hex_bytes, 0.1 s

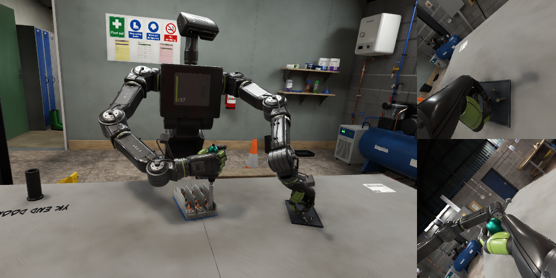R 62 244 783, 58 -9 81, 80 -14 -58, 0, tips 35 64 103, 20 38 68, 6 37 68, -9 32 64, -22 31 61. L 332 433 739, -1 100 0, -91 0 -42, 0, tips 18 -40 105, 19 -54 107, 7 -45 63, -10 -43 56, -22 -42 51. Base. Camera 441, 2 25 97, 100 -6 0

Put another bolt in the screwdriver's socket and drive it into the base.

800800800800800800FFF8008008008008008008008008008008008008008008007FC8037DB800800800FFF800800800800800800800800800800800800800800800800800800
